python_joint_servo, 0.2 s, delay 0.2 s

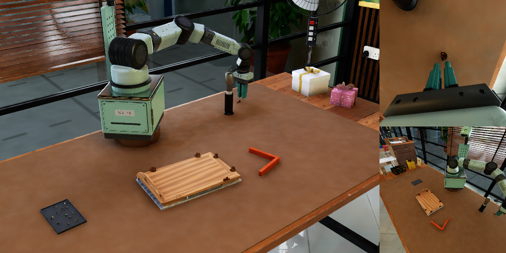R joints -71 86 -59 61 -110 -65 144, 425 423 37, 0 0 -100, -79 61 0, 13. Camera 485 -1601 875, -14 88 -45, 99 15 -2
arm.servo_j([-1.245, 1.506, -1.026, 1.058, -1.922, -1.138, 2.514])
arm.gripper.move(0.013)

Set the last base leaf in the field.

arm.servo_j([-1.266, 1.511, -1.007, 1.122, -1.899, -1.098, 2.471])
